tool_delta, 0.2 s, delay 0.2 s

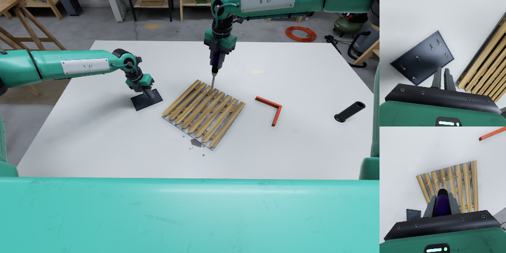R 112 402 553, 1 100 0, 76 -1 -65, 29. L -195 558 516, 27 96 2, 94 -26 -23, 8. Base. Camera 611, 0 86 52, 100 0 0

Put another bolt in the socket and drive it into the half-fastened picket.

R500501500500500500471 L503459498525498448501 B500500500
